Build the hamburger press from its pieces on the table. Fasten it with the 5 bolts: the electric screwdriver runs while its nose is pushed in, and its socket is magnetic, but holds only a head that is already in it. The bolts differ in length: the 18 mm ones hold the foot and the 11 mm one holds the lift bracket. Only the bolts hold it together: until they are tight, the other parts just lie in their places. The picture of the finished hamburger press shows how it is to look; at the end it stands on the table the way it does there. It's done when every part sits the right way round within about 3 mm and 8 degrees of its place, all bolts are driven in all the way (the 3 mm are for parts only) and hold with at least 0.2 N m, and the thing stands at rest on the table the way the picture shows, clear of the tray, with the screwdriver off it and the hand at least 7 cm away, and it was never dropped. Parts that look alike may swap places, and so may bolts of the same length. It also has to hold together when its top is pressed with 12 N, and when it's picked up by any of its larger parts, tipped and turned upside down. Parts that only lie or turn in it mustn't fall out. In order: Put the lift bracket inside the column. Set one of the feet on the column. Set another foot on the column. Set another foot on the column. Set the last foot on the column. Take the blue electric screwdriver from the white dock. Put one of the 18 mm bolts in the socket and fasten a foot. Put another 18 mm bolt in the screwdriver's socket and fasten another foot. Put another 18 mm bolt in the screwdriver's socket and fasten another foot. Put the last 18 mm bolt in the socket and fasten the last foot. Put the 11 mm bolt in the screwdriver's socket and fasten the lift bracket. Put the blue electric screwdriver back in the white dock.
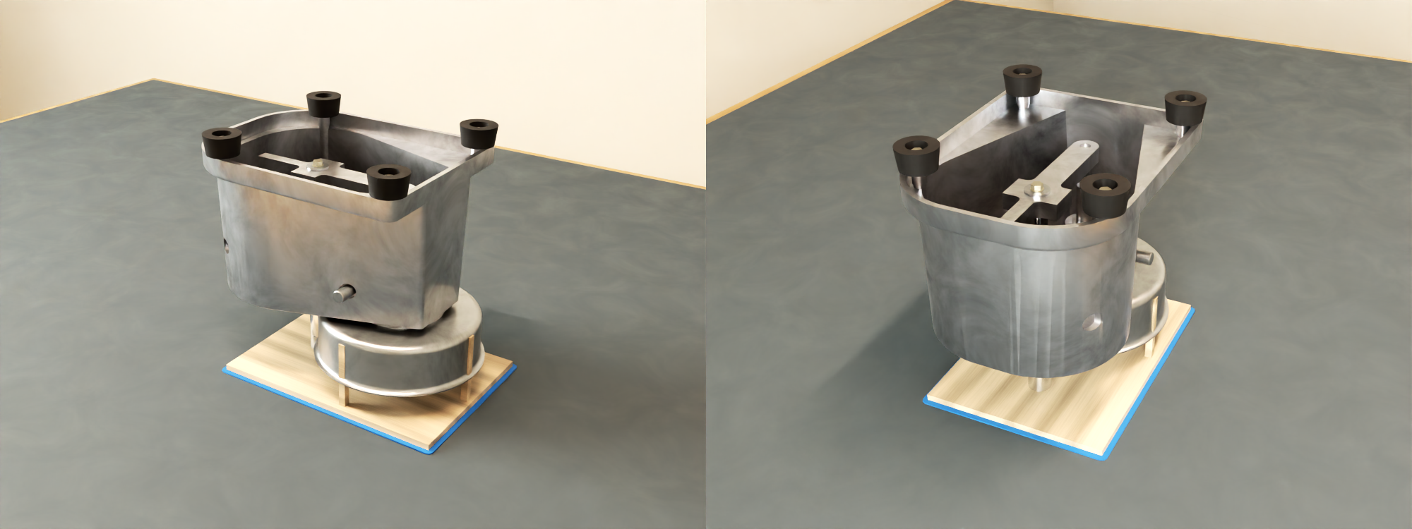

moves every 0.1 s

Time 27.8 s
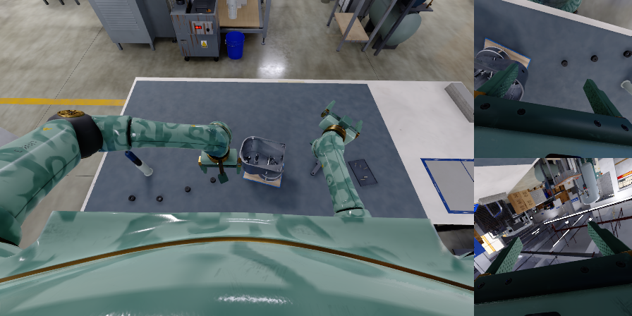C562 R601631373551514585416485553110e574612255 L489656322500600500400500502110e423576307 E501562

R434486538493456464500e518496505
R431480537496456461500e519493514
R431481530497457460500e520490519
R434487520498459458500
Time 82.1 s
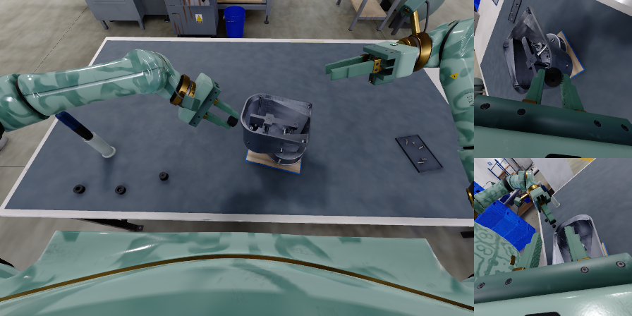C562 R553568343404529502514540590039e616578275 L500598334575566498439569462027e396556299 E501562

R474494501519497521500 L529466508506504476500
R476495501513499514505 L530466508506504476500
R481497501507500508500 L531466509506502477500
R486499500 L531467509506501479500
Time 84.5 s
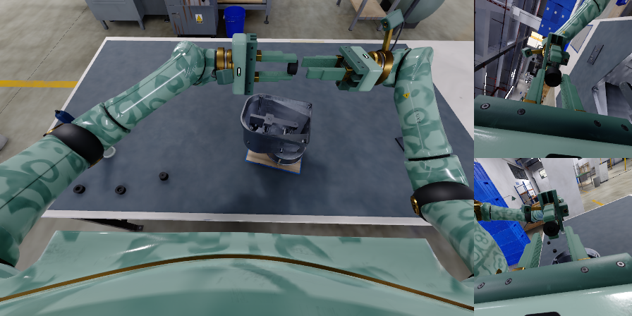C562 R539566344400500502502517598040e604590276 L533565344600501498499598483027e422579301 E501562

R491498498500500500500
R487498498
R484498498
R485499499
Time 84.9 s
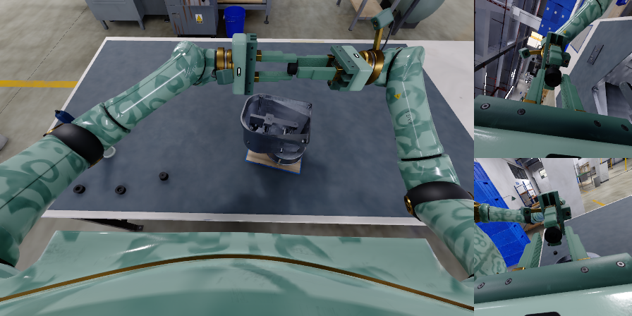C562 R533565344400500502502517598039e602591276 L533565344600501498499598483027e422579301 E501562

R489500500500500500503
R494500500
R498499500500500500496
hold
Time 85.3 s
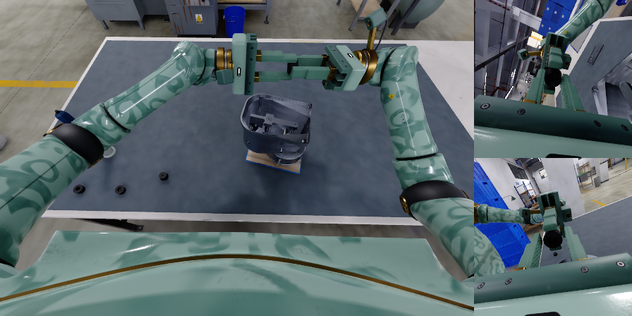C562 R531565344400500502502517598038e600592277 L533565344600501498499598483027e422579301 E501562

hold
R500500499500500500462
hold
hold
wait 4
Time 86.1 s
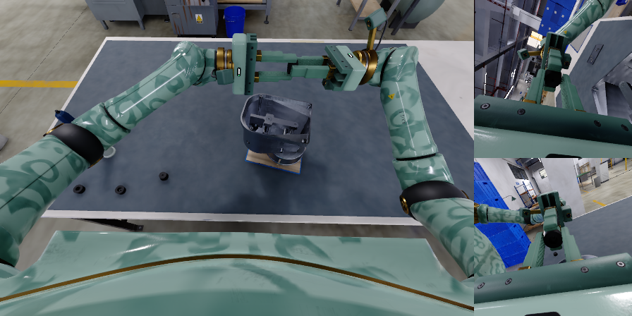C562 R531565344400500502502517598028e600592277 L533565344600501498499598483027e422579301 E501562

L500499500500500500514
hold
hold
L500500499
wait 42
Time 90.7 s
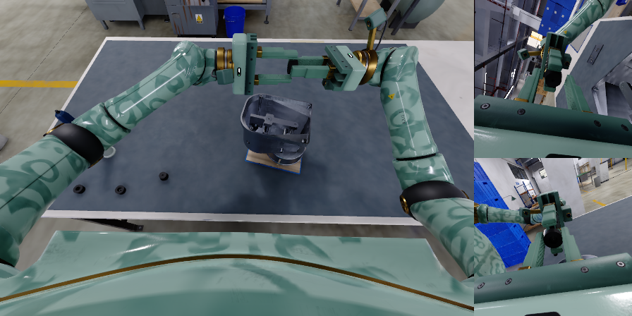C562 R531565344400500502502517598028e600592277 L533565344600501498499598483041e422579301 E501562

R502500499 L498500500
R507500499 L493500500
R513501499498500497500 L485500500501500500500
R519504500494500488500 L473500501502500501500
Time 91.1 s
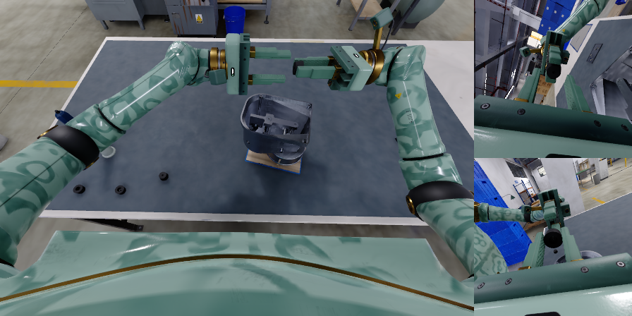C562 R535566344400504502503520598028e602591277 L529565344600501498499599483041e420579300 E501562

R521509501491501479500e527474506 L463502499503500503500e470494492
R521515503488502472500 L456507495505501507500
R520518506486504468500 L453512491508501510500
R518521508486507466500 L453515488510502512500
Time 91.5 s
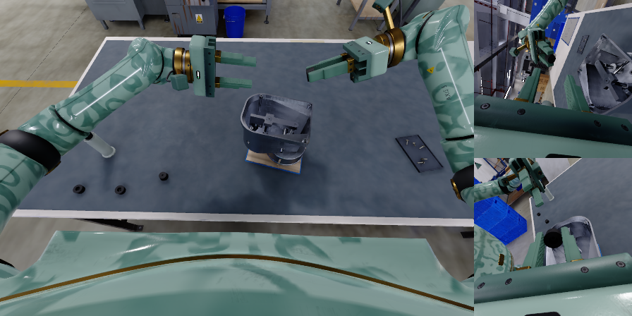C562 R544573346411545502519534592028e614576281 L509569342599513499487599493041e404575295 E501562

R515522509487508466500 L455518486511503513504
R514522509488509466500 L456519486511503514500
R514523509489511466500 L457520486511503515500
R514523509491513466500 L458520485512505516500
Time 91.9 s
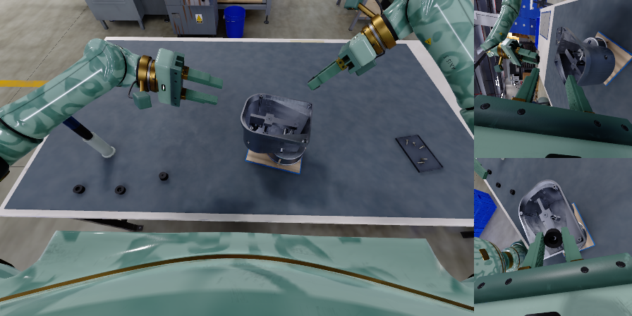C562 R550582349440580501546533582028e615562289 L493577336595531499469595508045e390569286 E501562

R514522508493513466500e486479522 L458521484512506517500
R513522506494513467500 L458521483512506517500
R510522504496513471500 L459521483512507517500
R508520501498510476500 L459522483512508518500
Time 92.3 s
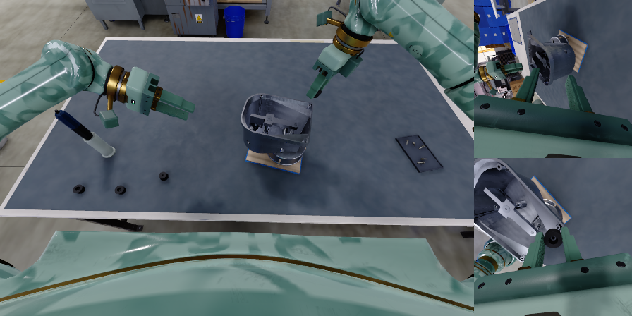C562 R556593352488599500574508567028e609554298 L472587329583556499447579530045e379562277 E501562

R505518500499507483500 L459522482511509518505
R503514500500504491500 L459521482510510518500
R500510499 L459521482510510518500
L459521482509511518500
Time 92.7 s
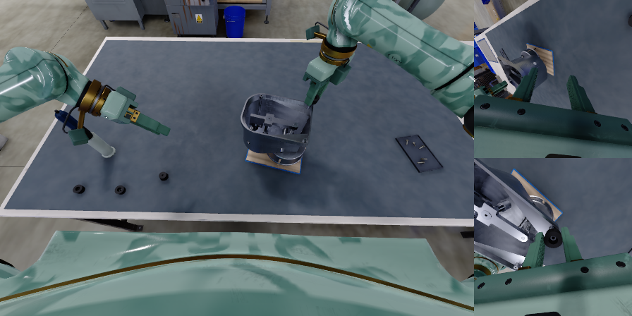C562 R557599352501600500578499563028e605553300 L454596321565576499434557549050e372555268 E501562

L459521482508511518500
L460521483508511518500
L460521483507512518503
L460522483506512518500
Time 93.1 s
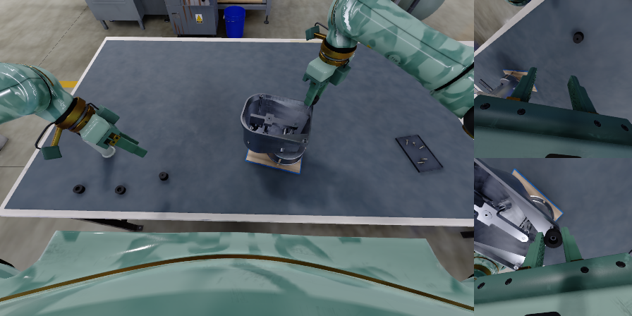C562 R557598352500600500578500563028e606554300 L437606314543590500432532566053e368549260 E501562

L460523482505512517495
L461524481504512516500
L461526482503511515500
L461528483503511515500
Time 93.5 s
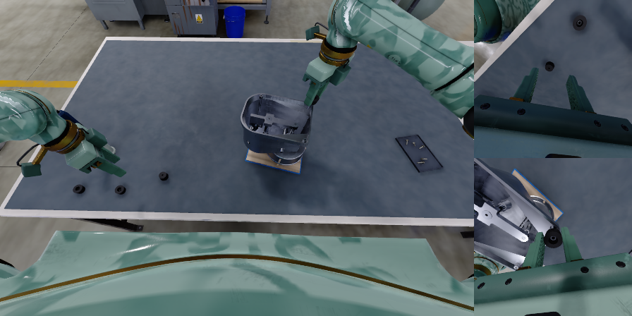C562 R557598352500600500578500563028e606554300 L422615307523597500439515578048e366544252 E501562

L462530484502510514500
L466534486501509513500
L474536489501508511500
L484533493501506508500
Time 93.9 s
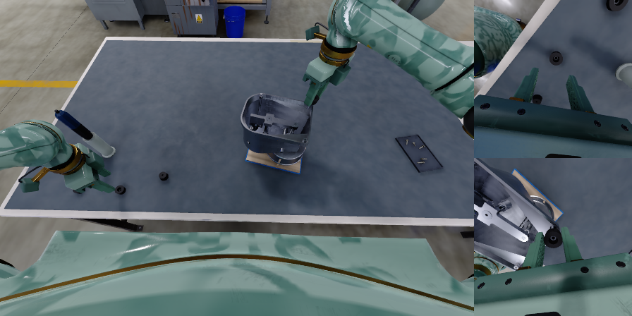C562 R557598352500600500578500563028e606554300 L406632301503600500450502587048e365544249 E501562

L493526496500504505500
L498517499
L500509500
L500504500
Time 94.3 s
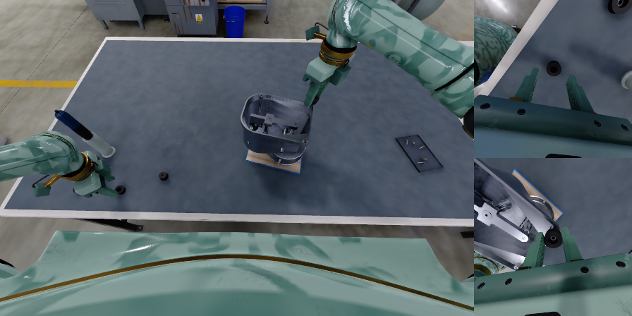C562 R557598352500600500578500563028e606554300 L405639300500600500452500588048e366548251 E501562

hold
hold
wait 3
R500501499
R500502499
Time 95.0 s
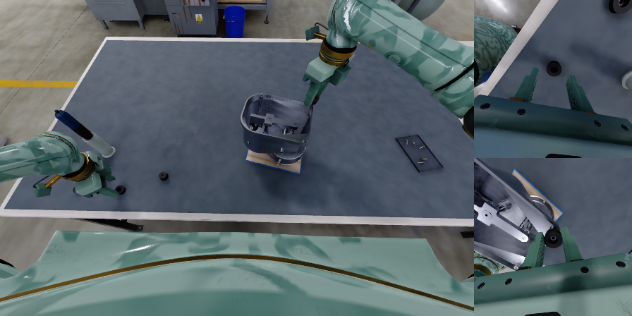C562 R557599352500600500578500563028e606554300 L405639300500600500452500588048e366548251 E501562

R499503499
R499503499
R499503499
R500503500
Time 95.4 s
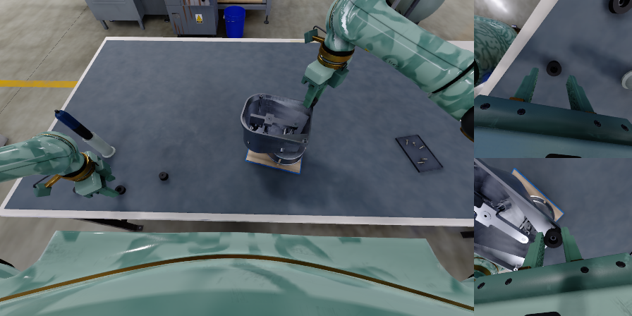C562 R557600352500600500578500563028e605555300 L405639300500600500452500588048e366548251 E501562

R500504501
R499504501
R499503501
R499503501
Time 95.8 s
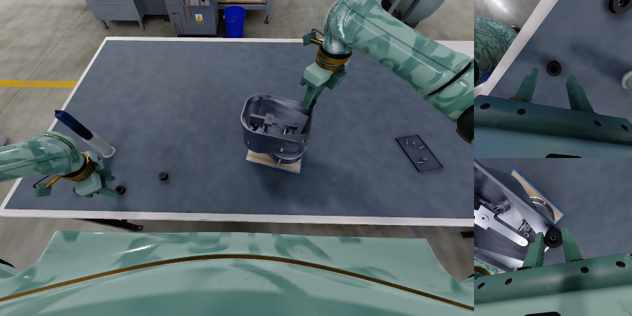C562 R556602353500600500578500563028e605556300 L405639300500600500452500588048e366548251 E501562

R500503501
R500500500
hold
hold
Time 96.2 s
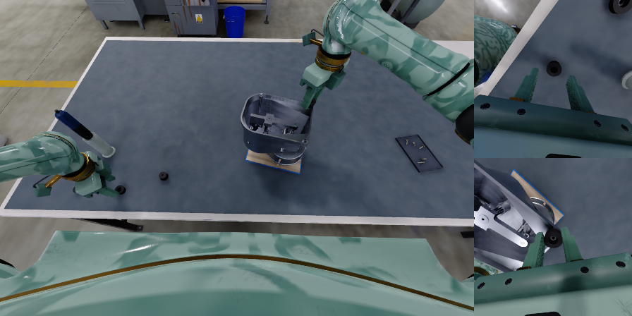C562 R556602353500600500577500563028e605556300 L405639300500600500452500588048e366548251 E501562

hold
hold
hold
R500500499500500500514
R500500499500500500510
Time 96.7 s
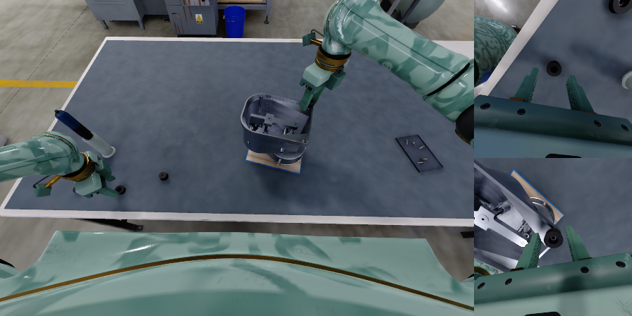C562 R556602353500600500578500563042e605556300 L405639300500600500452500588048e366548251 E501562

hold
R500499500
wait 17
L500500500500500500503
R500496500 L500502500
